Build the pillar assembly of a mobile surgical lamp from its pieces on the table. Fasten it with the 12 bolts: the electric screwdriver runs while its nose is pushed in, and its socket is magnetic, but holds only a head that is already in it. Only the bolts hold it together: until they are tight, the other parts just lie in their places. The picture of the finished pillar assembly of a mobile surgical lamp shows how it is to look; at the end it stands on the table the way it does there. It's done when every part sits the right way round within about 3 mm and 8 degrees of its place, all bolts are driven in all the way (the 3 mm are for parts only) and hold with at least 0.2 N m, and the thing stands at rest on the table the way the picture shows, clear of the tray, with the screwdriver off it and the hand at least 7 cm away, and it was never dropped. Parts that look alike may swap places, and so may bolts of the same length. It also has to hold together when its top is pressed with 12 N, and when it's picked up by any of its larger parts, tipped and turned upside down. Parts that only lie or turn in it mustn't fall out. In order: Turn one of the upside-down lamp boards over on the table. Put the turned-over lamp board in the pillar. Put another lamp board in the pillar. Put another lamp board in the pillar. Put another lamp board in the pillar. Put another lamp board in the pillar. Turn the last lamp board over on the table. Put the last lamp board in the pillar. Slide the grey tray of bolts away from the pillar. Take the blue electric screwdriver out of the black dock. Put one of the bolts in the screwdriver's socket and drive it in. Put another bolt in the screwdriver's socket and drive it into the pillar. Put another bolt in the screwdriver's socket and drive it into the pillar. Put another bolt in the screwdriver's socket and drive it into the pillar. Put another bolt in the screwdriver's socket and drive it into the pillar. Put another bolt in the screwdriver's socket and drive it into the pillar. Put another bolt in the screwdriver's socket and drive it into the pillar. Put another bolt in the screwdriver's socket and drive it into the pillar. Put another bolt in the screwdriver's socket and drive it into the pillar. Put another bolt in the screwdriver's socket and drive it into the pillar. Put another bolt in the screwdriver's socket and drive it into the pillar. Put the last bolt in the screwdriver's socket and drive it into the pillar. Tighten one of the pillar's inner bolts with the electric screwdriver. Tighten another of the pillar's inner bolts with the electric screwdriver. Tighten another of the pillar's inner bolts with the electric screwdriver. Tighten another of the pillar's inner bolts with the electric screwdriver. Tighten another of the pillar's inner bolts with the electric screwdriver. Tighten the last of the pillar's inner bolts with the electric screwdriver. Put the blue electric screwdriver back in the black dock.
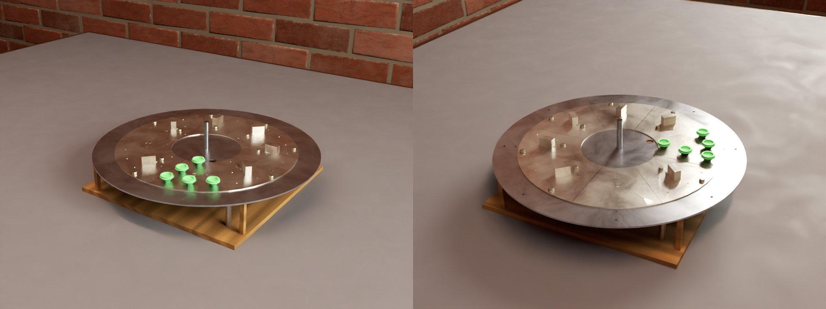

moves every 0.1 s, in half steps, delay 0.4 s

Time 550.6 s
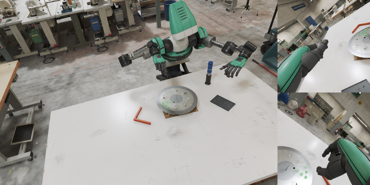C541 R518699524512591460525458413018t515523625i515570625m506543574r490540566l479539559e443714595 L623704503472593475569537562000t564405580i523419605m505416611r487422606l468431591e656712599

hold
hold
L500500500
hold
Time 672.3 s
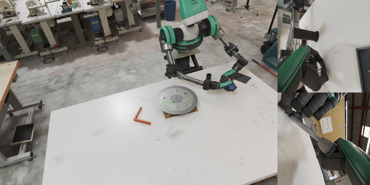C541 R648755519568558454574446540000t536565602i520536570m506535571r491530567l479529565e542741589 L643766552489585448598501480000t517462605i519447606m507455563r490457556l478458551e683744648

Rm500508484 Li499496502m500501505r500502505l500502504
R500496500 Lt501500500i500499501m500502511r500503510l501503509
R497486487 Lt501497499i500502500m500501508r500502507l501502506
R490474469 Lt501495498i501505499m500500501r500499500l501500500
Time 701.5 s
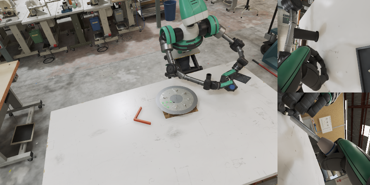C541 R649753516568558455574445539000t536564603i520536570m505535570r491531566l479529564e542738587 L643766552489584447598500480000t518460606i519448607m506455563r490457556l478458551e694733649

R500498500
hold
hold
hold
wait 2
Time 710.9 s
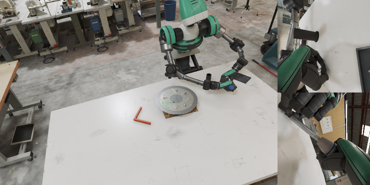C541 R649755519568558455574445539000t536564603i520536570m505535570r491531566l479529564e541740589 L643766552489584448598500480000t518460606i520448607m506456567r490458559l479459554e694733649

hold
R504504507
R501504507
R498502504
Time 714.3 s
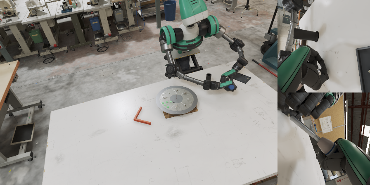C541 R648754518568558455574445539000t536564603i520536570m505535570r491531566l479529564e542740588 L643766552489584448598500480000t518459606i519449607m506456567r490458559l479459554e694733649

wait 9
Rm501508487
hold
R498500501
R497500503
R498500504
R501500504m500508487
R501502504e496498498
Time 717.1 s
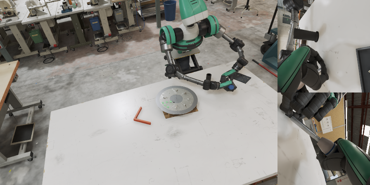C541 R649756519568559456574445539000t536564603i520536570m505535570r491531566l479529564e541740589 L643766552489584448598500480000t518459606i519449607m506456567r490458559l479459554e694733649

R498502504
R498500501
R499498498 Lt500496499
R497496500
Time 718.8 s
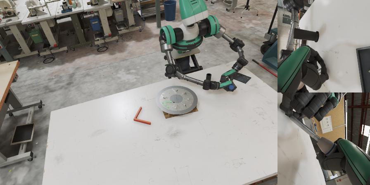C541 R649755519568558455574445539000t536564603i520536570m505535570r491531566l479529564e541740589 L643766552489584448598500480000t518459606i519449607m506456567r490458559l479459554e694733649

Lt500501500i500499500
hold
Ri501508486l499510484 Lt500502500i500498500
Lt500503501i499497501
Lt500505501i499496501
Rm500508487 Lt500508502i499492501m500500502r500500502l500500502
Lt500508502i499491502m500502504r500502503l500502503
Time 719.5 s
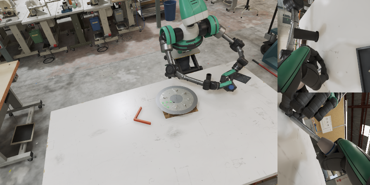C541 R648755519568558455574445539000t536564603i520536570m505535570r491531566l479529564e541740589 L643766552489584447598500480000t518460605i519448607m506456567r490458559l479459554e693733648

Lt500507501i499492501m500501504r500502504
Lt500506501m500501503l500501503
Lt500501501i499498501m500499504r500500503l500500503
Lt500498500i500502500m500499503
R497490490 Lt501495499i501505499m500499499r500499499l501499499
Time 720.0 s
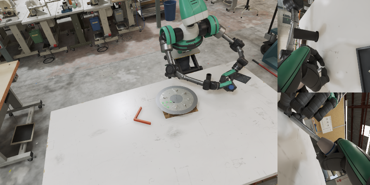C541 R648755519568558455574445539000t536564603i520536570m505535570r491531566l479529564e541740589 L643766552489584447598500480001t518465606i519441607m506457569r490459561l479460556e693733649

R492480475 Lt501494497i501507497m500500497r500500497l501499497
R478466464497502503500 Lt501495498i501505498m500500497r500500497
R457460460494504505500 Lt500496499i500503499m500500497r500500497l500500498
R438452460489506506500e453482481 L501492504503494500500i500502500m500500497r500500497l500500498
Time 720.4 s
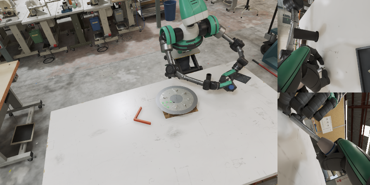C541 R648755519568558455574445539000t536564603i520536570m505535570r491531566l479529564e541740589 L643766552489584447598500480005t517468606i518438607m506457573r490460565l478461559e694733649

R427454462489506506500m501508487 L505478509504484502500t499504502i499495503m500501503r500499503l500501503
R425452463488506507500 L511476517505466503500i499495503l500501503
R425450463488506507500 L519488523507448505500
R424450464485506507500e450480490 L523494528511438507500m500499502r500500502l500500501
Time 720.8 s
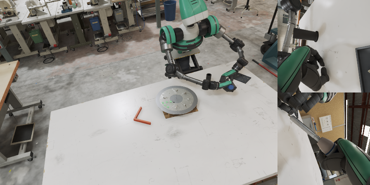C541 R642748511566558452575448540000t536564603i520536570m505535570r491531566l479529564e537736585 L643766552489585448598501481000t518461604i519445605m507457569r490460561l479460556e694733649

R422456468484508508500 L521498529512434508500l500500501
R416462474482508510500m500508487 L523498528512430508500r500501501
R412468479481510511500 L524496529512428508500m500499501
R409470482476512512500e432488512 L527496530513430510500
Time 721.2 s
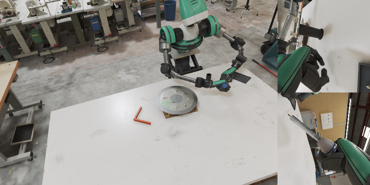C541 R626738502561556443580455541000t536564603i520536570m506535570r491531566l479529564e526733582 L646763556502587451599504510001t517465606i518440608m507458573r490459565l479461558e698731658

R409470482476512512500i501508487l499509484 L527498527512430511500
R409470482476512512500 L527498527510428510500
R412472485477512513500m499508487 L526500528509428511500
R413472486477512513500r498509485 L526500528506428513500
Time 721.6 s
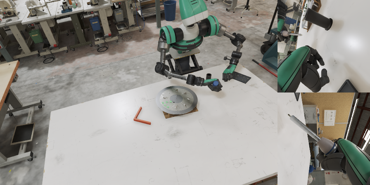C541 R610731497554551433584465541000t536564603i520536570m506535570r491531566l479529564e516731583 L652763562517591463585506553002t517466606i518440608m507457574r490460566l479461559e701728665

R412472485476512512500 L529500528505428512500
R411472483476512512500e449486524 L529500528503430513500
R411476483476510512500 L529500528501430514500
R412476482476510512500 L530500530501428514500
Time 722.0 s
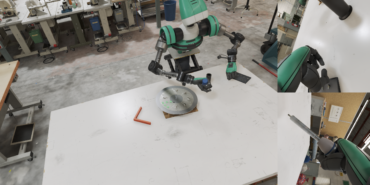C541 R590725492543542420590480538000t536564603i520536570m506535570r491531566l479529564e503729587 L658763568524595482546506588003t517466606i518440608m507456574r490460566l479461559e701730670

R411476480476512512500m500508487 L530498530500428513500
R411478480476512512500r499510485e462488523 L530498530499428514500e483524496
R411484480479512512500 L531502531497430515500
R415492479482510510500 L530502530497432513500
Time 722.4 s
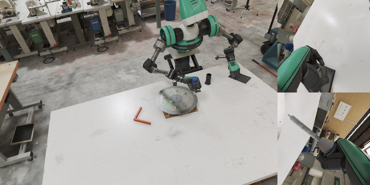C541 R568719488532527409595497532000t536564603i520536570m505535570r491531566l479529564e490726593 L665763575518598496489506599003t517466606i518440608m507456574r490460566l479461559e697735673

R425500479485508507500i502508487 L527500530497436513500
R446514482491506505500 L522500526499448511500
R471524490l500510484 L517502520502460509500
R490522498 L510502512501476504500
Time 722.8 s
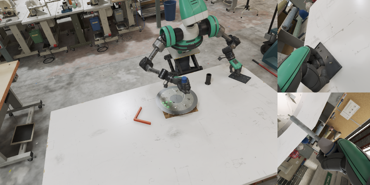C541 R551715484523514404597509524000t536564603i520536570m505535570r491531566l479529564e485725597 L671763581509600500445505583003t517466606i518440608m507456574r490460566l479461559e695739673

R497510500r499510485 L505500506501490502500
hold
hold
Ri501508487
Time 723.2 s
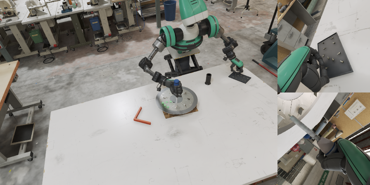C541 R539717480519507402597514520000t536564603i520536570m505535570r491531566l479529564e484727600 L675763586501600500417501556003t517466606i518440608m507456574r490460566l479461559e690744672

hold
hold
Rl499509484
hold
L500500500
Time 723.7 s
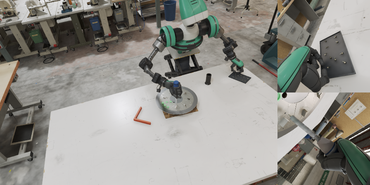C541 R538719480519507402597514519000t536564603i520536570m505535570r491531566l479529564e485728600 L676763587500600500415500552003t517466606i518440608m507456574r490460566l479461559e690744672

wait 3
R500498503m501508487
hold
R498500501
R497502500m500508487l499510484
R499504498
R499504498
hold
R497500503
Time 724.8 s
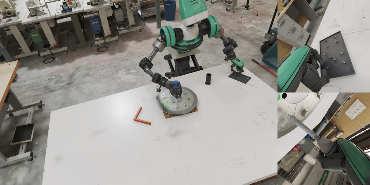C541 R538719480519507402597514519000t536564603i520536570m506535570r491531566l479529564e485728600 L676763587500600500415500552003t517466606i518440608m507456574r490460566l479461559e690744672

R498498501
R502498499
Rm499508487r499510486
R503500500l500510484
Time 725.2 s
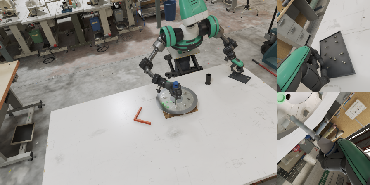C541 R538720479519507402597514519000t536564603i520536570m506535570r491531566l479529564e485729600 L676763587500600500415500552003t517466606i518440608m507456574r490460566l479461559e690744672

R501500502
R500500503
hold
R500500503l499510484
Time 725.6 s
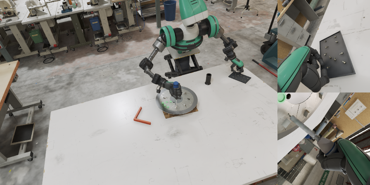C541 R538720479519507402597514519000t536564603i520536570m506535570r491531566l479529564e485729600 L676763587500600500415500552003t517466606i518440608m507456574r490460566l479461559e690744672

hold
Rm500508487
hold
hold
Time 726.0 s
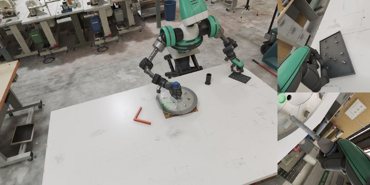C541 R538720479519507402597514519000t536564603i520536570m505535570r491531566l479529564e485729600 L676763587500600500415500552003t517466606i518440608m507456574r490460566l479461559e690744672

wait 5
R500498500
R500500500
R500502500
hold
R500502500
hold
hold
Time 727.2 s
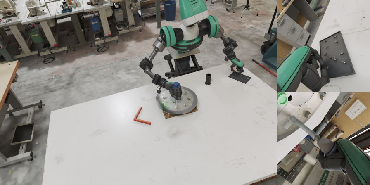C541 R538721479519507402597514519000t536564603i520536570m505535570r491531566l479529564e485729600 L676763587500600500415500552003t517466606i518440608m507456574r490460566l479461559e690744672

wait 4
R500500500
R500496500
R500494503m501508487l499509484
hold
R498496504
hold
Rm500508487
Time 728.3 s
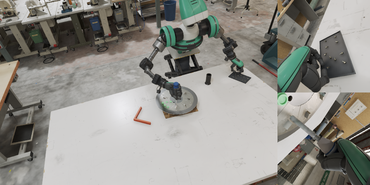C541 R538721479519508402597514520000t536564603i520536570m505535570r491531566l479529564e486729600 L676763587500600500415500552003t517466606i518440608m507456574r490460566l479461559e690744672

R500498500
R500500500l499510484
hold
R501502502
Rm499508487
hold
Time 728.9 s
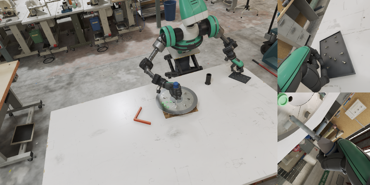C541 R538721480519507402597514519000t536564603i520536570m506535570r491531566l479529564e485729600 L676763587500600500415500552003t517466606i518440608m507456574r490460566l479461559e690744672

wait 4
R500500500
R500498500
R500496500l500510484
Rm500508487
hold
R497498500
hold
R498500501
R500502500
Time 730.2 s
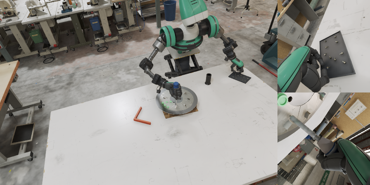C541 R538721480519508402597514520000t536564603i520536570m505535570r491531566l479529564e485729600 L676763587500600500415500552003t517466606i518440608m507456574r490460566l479461559e690744672

Rl499510484e496496501
hold
hold
hold
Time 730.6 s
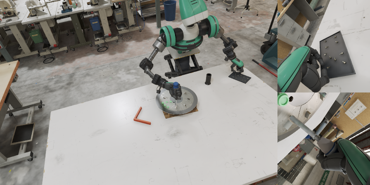C541 R538721479519507402597514519000t536564603i520536570m505535570r491531566l479529564e486729600 L676763587500600500415500552003t517466606i518440608m507456574r490460566l479461559e690744672

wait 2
Rm501508487
R500506500
R500510500
R500512500
R500514500
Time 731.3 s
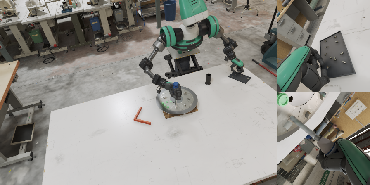C541 R538721479518508402597514519000t536564603i520536570m506535570r491531566l479529564e485729600 L676763587500600500415500552003t517466606i518440608m507456574r490460566l479461559e690744672

hold
Rm500508488
hold
hold
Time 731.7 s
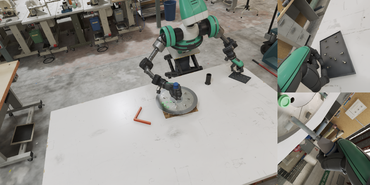C541 R538722479518508402597514519000t536564603i520536570m506535570r491531566l479529564e485729600 L676763587500600500415500552003t517466606i518440608m507456574r490460566l479461559e690744672

hold
hold
hold
hold
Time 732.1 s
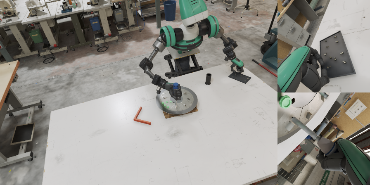C541 R538722479518508402597513519000t536564603i520536570m506535570r491531566l479529564e485729600 L676763587500600500415500552003t517466606i518440608m507456574r490460566l479461559e690744672

Rm499508487
hold
R500502500
R498494501
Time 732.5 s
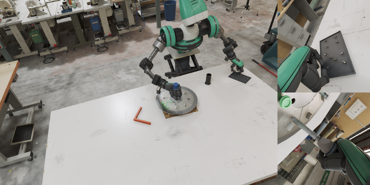C541 R538722479518508402597514519000t536564603i520536570m506535570r491531566l479529564e485729600 L676763587500600500415500552003t517466606i518440608m507456574r490460566l479461559e690744672

R500494503
Rm500508487
hold
hold
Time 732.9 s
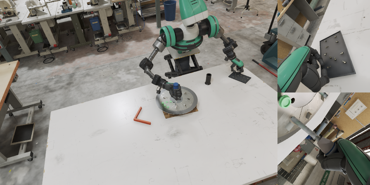C541 R538722479518508402597514519000t536564603i520536570m505535570r491531566l479529564e485729600 L676763587500600500415500552003t517466606i518440608m507456574r490460566l479461559e690744672

hold
hold
hold
hold
